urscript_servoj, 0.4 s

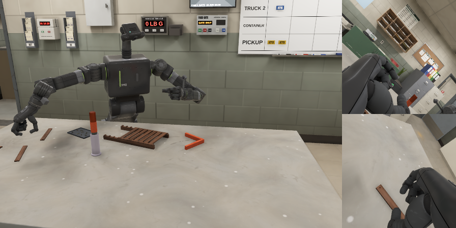R joints 83 65 -63 71 43 -92 76, 547 -617 106, 0 0 -100, 22 -97 0, 17, tips 17 24 106, 17 69 108, 6 43 74, -10 40 66, -21 39 60. L joints 40 47 -35 114 142 -9 -1, 518 82 246, 2 -99 13, -96 -6 -28, 18, tips 17 -24 107, 17 -70 107, 6 -44 74, -10 -40 66, -21 -39 59. Torso joints 181. Base. Camera 1980 -471 618, -88 36 -31, 38 93 -1
servoj([1.4567, 1.1377, -1.0966, 1.2311, 0.7501, -1.5996, 1.3328]) # right
rq_move(209) # right
set_thumb([0.017, 0.024, 0.106]) # right
set_index([0.017, 0.069, 0.108]) # right
set_middle([0.006, 0.043, 0.074]) # right
set_ring([-0.010, 0.040, 0.066]) # right
set_little([-0.021, 0.039, 0.060]) # right
servoj([0.7045, 0.8204, -0.6131, 1.9851, 2.4713, -0.1497, -0.0105]) # left
rq_move(207) # left
set_thumb([0.017, -0.024, 0.107]) # left
set_index([0.017, -0.070, 0.107]) # left
set_middle([0.006, -0.044, 0.074]) # left
set_ring([-0.010, -0.040, 0.066]) # left
set_little([-0.021, -0.039, 0.059]) # left
set_torso([0.181])
set_base([0.000, 0.000, 0.0000])

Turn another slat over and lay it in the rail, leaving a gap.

servoj([1.4779, 1.0450, -1.1377, 0.9757, 0.6958, -1.6247, 1.4867]) # right
rq_move(210) # right
set_middle([0.006, 0.043, 0.075]) # right
servoj([0.6115, 0.6763, -0.5462, 1.9821, 2.4706, -0.1051, -0.0395]) # left
rq_move(206) # left
set_thumb([0.017, -0.023, 0.107]) # left
set_base([0.000, 0.000, 0.0002])
